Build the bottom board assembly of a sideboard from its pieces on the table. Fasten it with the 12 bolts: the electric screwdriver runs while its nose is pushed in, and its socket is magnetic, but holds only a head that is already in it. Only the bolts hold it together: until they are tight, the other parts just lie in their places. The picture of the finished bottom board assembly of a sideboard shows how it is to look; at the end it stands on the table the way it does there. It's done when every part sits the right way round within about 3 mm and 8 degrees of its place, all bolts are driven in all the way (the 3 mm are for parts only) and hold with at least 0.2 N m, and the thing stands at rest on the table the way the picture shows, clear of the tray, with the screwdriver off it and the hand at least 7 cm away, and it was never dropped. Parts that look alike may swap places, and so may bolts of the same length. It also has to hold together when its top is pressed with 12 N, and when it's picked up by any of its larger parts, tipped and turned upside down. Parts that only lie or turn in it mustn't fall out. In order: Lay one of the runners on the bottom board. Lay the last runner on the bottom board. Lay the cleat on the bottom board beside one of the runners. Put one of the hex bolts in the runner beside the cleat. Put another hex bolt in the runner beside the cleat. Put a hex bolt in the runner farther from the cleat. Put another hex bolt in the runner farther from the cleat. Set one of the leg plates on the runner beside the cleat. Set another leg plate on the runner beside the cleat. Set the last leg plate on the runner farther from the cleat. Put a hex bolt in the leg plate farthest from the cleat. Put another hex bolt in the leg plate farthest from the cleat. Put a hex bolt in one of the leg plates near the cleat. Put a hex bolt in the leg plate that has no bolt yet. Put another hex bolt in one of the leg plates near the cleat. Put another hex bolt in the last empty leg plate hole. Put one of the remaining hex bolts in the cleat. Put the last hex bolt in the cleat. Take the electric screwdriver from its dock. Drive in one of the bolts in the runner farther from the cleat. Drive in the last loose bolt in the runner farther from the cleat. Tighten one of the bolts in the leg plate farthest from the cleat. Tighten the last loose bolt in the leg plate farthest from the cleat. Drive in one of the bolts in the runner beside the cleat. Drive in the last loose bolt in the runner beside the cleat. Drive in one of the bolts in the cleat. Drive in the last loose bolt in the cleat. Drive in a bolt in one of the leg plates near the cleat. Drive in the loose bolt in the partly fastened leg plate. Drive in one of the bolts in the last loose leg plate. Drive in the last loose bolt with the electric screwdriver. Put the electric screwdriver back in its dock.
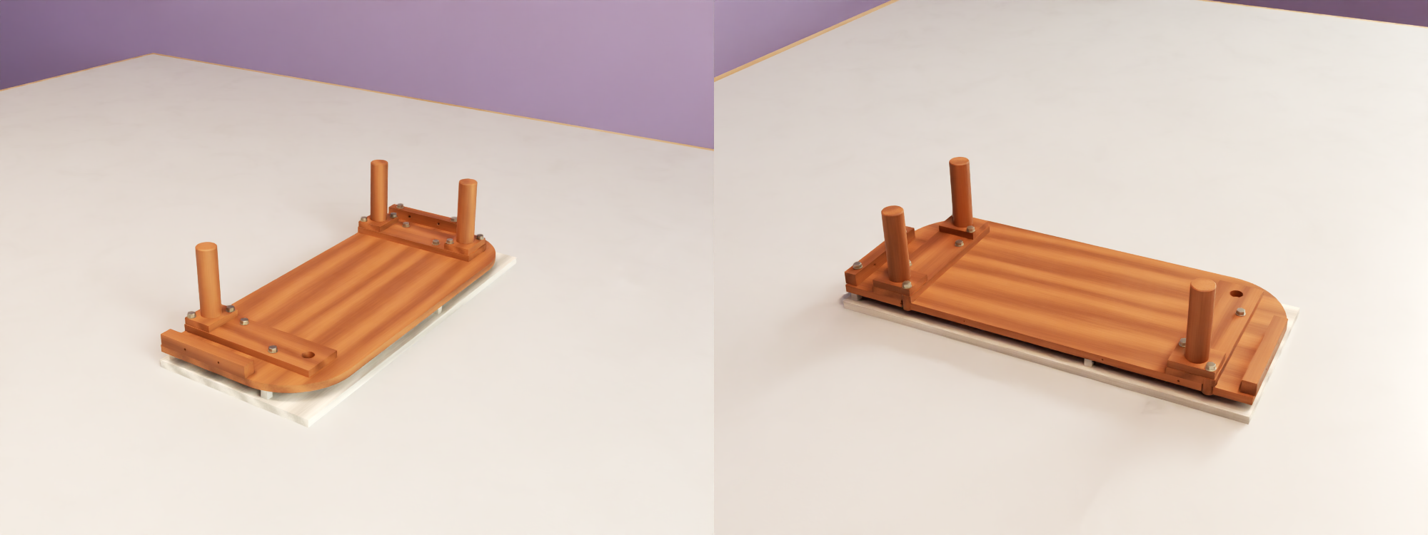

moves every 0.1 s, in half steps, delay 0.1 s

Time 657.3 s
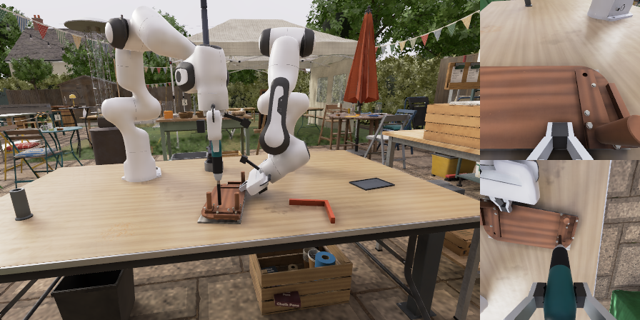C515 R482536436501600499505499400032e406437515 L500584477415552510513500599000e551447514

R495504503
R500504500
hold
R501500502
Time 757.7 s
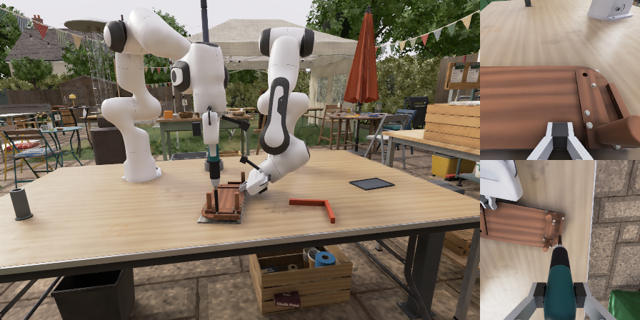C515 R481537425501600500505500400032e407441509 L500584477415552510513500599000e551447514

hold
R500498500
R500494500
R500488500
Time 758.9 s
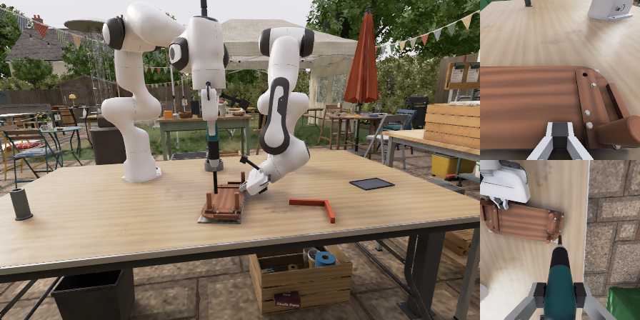C515 R481522425501600500505500400032e405438512 L500584477415552510513500599000e551447514

hold
hold
hold
hold
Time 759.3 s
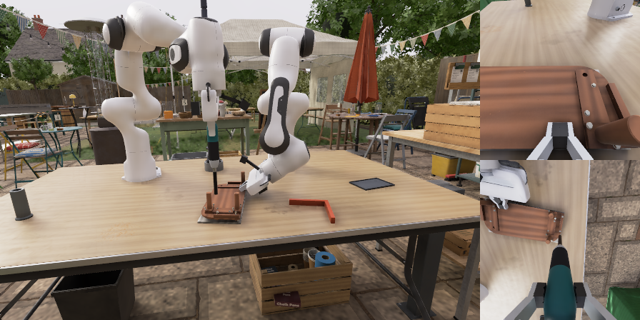C515 R481523425501600500505500400032e405438512 L500584477415552510513500599000e551447514

hold
hold
hold
hold
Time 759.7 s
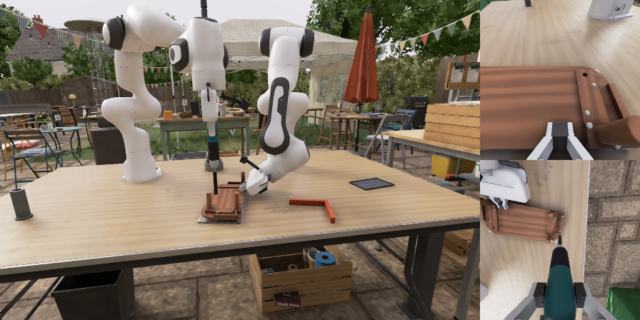C515 R481523425501600500505500400032e405438512 L500584477415552510513500599000e551447514

hold
hold
hold
hold
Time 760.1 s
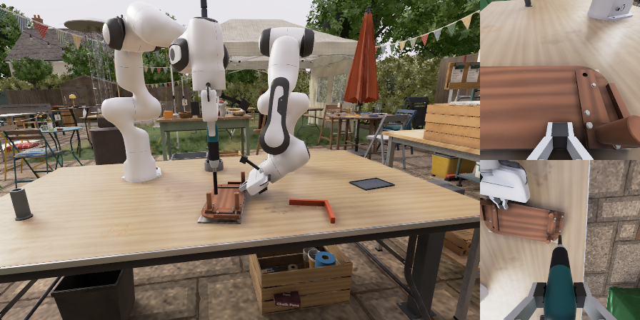C515 R481523425501600500505500400032e405438512 L500584477415552510513500599000e551447514

hold
hold
hold
R500502500500502500500
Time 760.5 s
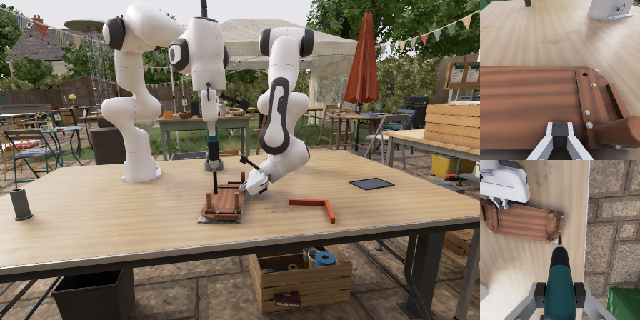C515 R481523425501600500505500400032e405438512 L500584477415552510513500599000e551447514

R500506500500508500500
R500510500500510500500
R500510500500512500500
R499510498500512500500
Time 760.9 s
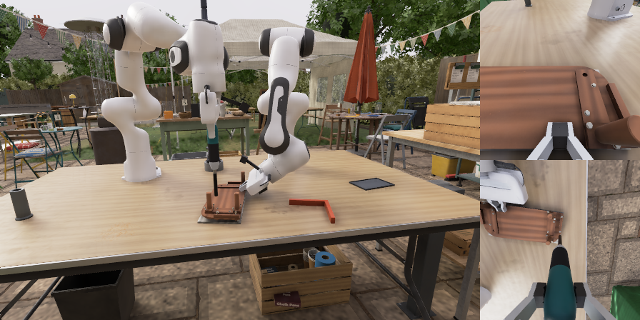C515 R481524425501600500500500400032e405439512 L500584477415552510513500599000e551447514

R499510498500512500500
R497510499500510500500
R498510501500512500500
R500510500500512500500
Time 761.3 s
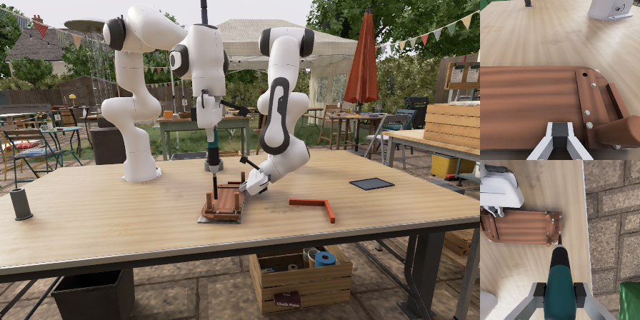C515 R481527425501600500491500400032e406439511 L500584477415552510513500599000e551447514

R500510500500512500500
R500510500500512500500
R500508500500512500500
R501510502500510500500
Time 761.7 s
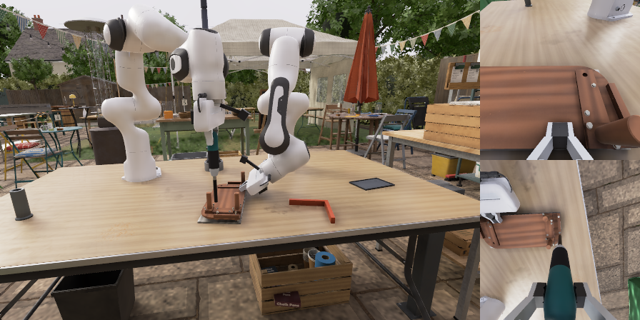C515 R481529425501600500482500402032e406439511 L500584477415552510513500599000e551447514

R500510500500510500500
R500510500500508500500
R500510500500508500500
R501510502500508500500
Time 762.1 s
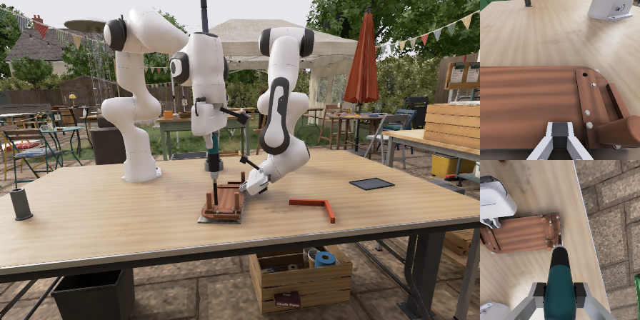C515 R481531425501600500475500403032e407440511 L500584477415552510513500599000e551447514

R501512502500508500500
R502510499
R502512499
R502512499
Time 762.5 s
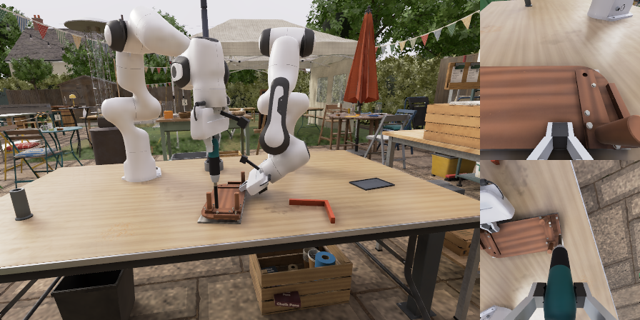C515 R481534425501600500471500404032e407440510 L500584477415552510513500599000e551447514

R500510500
R500506500
hold
R500502500
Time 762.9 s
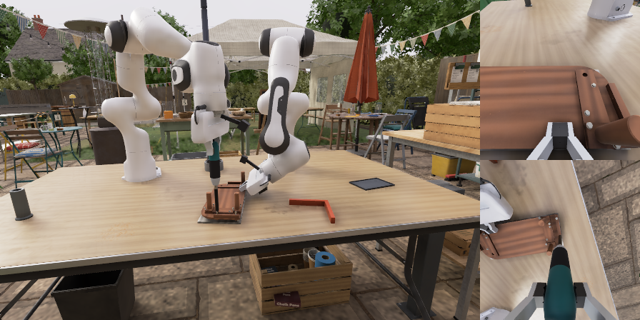C515 R481536425501600500471500404032e408441509 L500584477415552510513500599000e551447514

hold
R501502497
R503500496
hold
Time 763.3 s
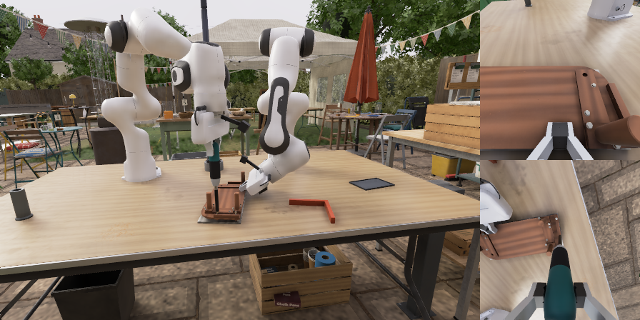C515 R481537425501600500471500404032e408441509 L500584477415552510513500599000e551447514

R503498501
R502498503
hold
R498498501
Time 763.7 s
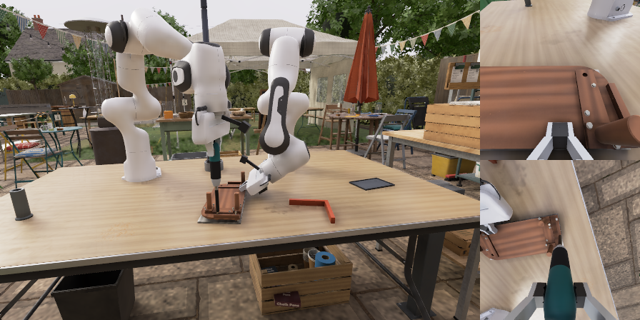C515 R482537425501600500471500404032e408441509 L500584477415552510513500599000e551447514

R497500499
R496500497
hold
R498500501
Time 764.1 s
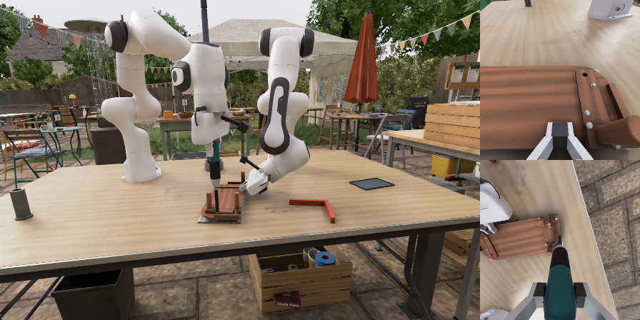C515 R481537425501600500471500404032e408441509 L500584477415552510513500599000e551447514

R498500501
R497498502
hold
R500500500
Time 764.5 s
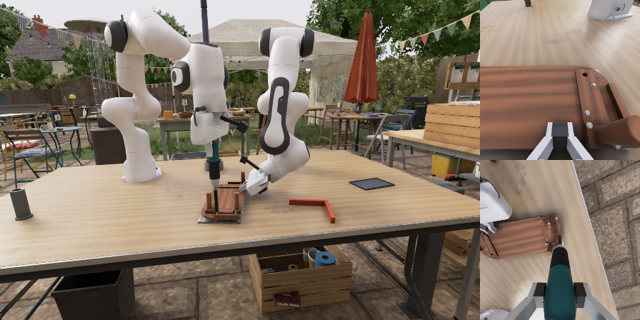C515 R481537425501600500471500404032e408441509 L500584477415552510513500599000e551447514

hold
hold
R501502502
hold
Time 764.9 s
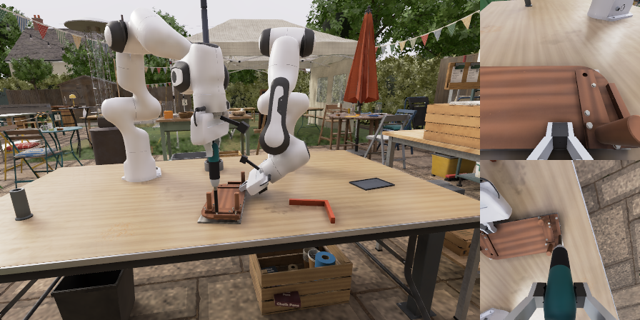C515 R481537425501600500471500404032e408441509 L500584477415552510513500599000e551447514

hold
R500498500
hold
hold
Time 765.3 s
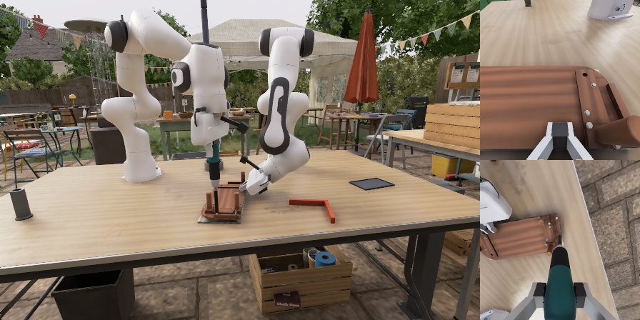C515 R481537425501600499471500404032e408441509 L500584477415552510513500599000e551447514

hold
hold
hold
hold
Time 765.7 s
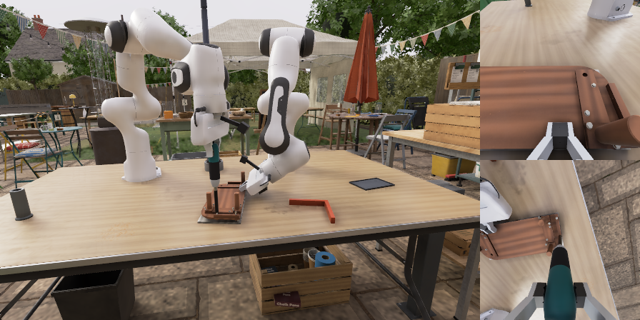C515 R481537425501600499471500404032e408441509 L500584477415552510513500599000e551447514

hold
R500500500
R500502500
R500504500
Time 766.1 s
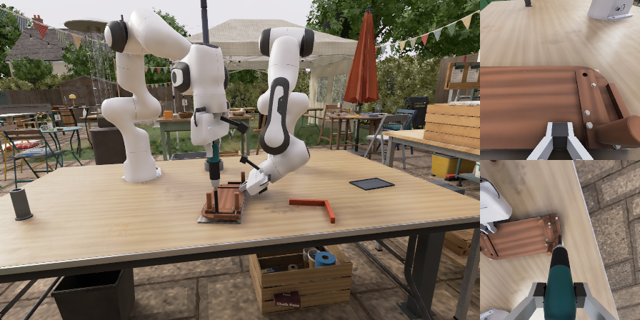C515 R481537425501600499471500404032e408441509 L500584477415552510513500599000e551447514

R500506500
R500508500
R500510500
hold
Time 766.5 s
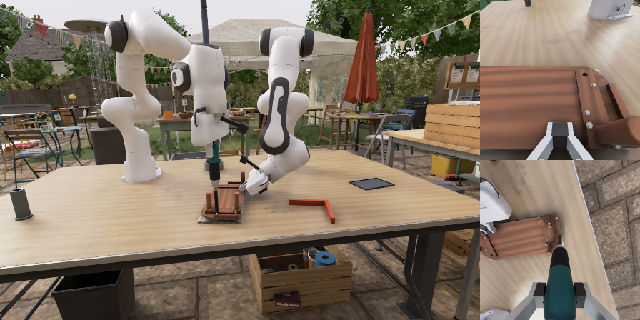C515 R481538425501600500471500404032e408441509 L500584477415552510513500599000e551447514

hold
hold
hold
R498508501
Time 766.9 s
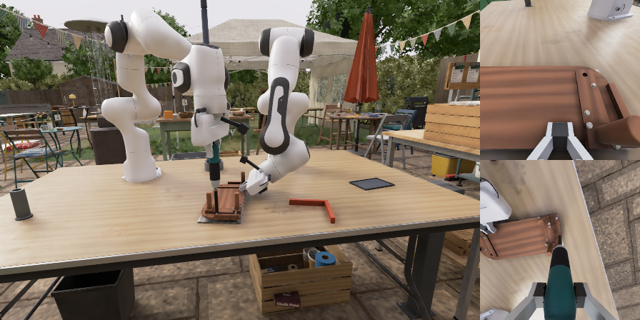C515 R481538425501600500471500404032e408441509 L500584477415552510513500599000e551447514

hold
hold
R500510500
hold
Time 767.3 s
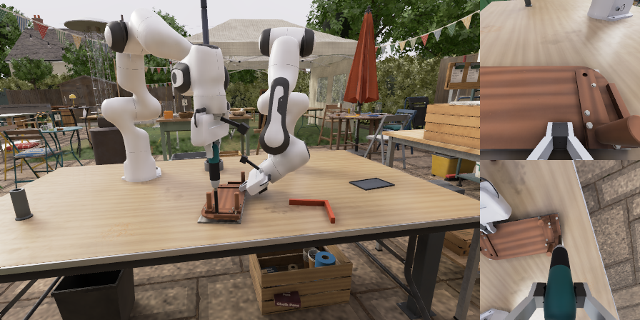C515 R481538425501600500471500404032e408441509 L500584477415552510513500599000e551447514

hold
hold
R498510501
hold
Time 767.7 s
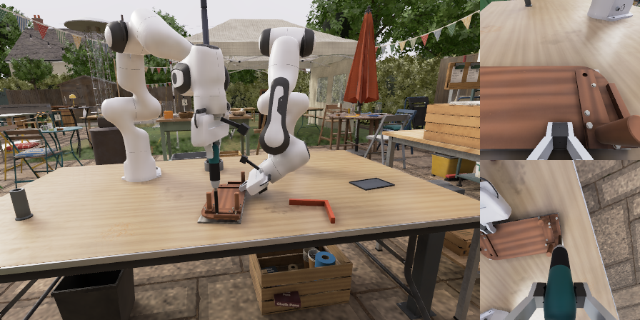C515 R481538425501600500471500404032e408442509 L500584477415552510513500599000e551447514

hold
hold
hold
hold
